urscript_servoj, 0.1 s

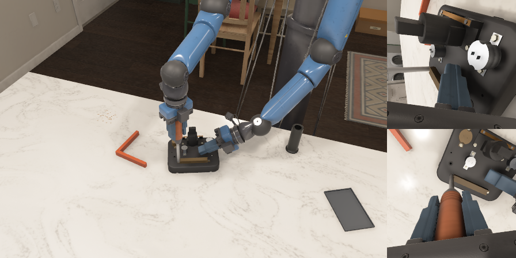R joints -25 40 44 0 -84 -62, 598 27 932, 1 0 -100, -100 6 -1, 32. L joints -10 -1 57 98 -24 -19, 505 49 804, 71 -53 -47, -40 24 -88, 0. Torso joints 816. Base. Camera 1082 658 1674, -49 -55 -68, -75 66 0
servoj([-0.4381, 0.6916, 0.7750, 0.0009, -1.4631, -1.0768]) # right
rq_move(169) # right
servoj([-0.1750, -0.0191, 0.9955, 1.7118, -0.4122, -0.3328]) # left
rq_move(255) # left
set_torso([0.816])
set_base([0.000, 0.000, 0.0000])

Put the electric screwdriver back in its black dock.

servoj([-0.4369, 0.6795, 0.8119, 0.0055, -1.4940, -1.0783]) # right
rq_move(255) # right
servoj([-0.1761, -0.0188, 0.9939, 1.7033, -0.4096, -0.3242]) # left
rq_move(254) # left
set_base([0.000, 0.000, -0.0001])
